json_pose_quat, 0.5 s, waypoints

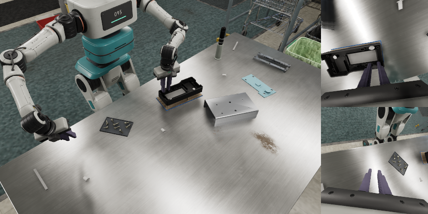R 360 -517 858, -17 46 -87, 53 79 32, 22. L 450 28 843, -11 10 -99, -34 -94 -6, 21. Base. Camera 1119 -791 1745, -46 54 -70, 75 66 1
{"right": {"position": [0.360, -0.517, 0.858], "rotation": [0.146, -0.249, -0.935, -0.207], "gripper": 0.022}, "left": {"position": [0.450, 0.028, 0.843], "rotation": [0.041, -0.982, 0.173, 0.065], "gripper": 0.021}, "base": [0.000, 0.000, 0.000]}

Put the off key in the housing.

{"left": {"position": [0.449, 0.028, 0.840], "rotation": [0.041, -0.982, 0.173, 0.066], "gripper": 0.015}}
